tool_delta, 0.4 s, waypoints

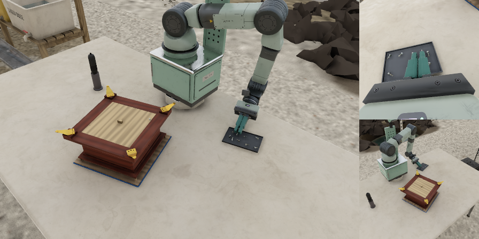R 243 794 879, -43 47 -77, -87 0 48, 6. Camera 1583, 0 64 77, 100 0 0

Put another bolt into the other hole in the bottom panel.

R606550508458492492494
